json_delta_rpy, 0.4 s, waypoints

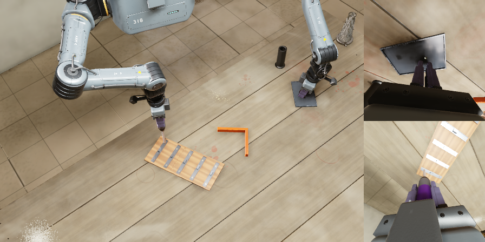R 318 -83 181, 1 1 -100, 99 -17 1, 34. L 276 573 29, -13 -16 -98, 75 -66 0, 10. Base. Camera 1318 -188 1563, -57 11 -81, 28 96 -7

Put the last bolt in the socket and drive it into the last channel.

{"right": {"position": {"x": -0.1, "y": 0.2, "z": -1.5}, "grip": 0.00}, "left": {"position": {"x": -1.8, "y": 0.9, "z": -8.6}, "rotation": {"roll": 0.0, "pitch": 0.0, "yaw": -4.6}}}
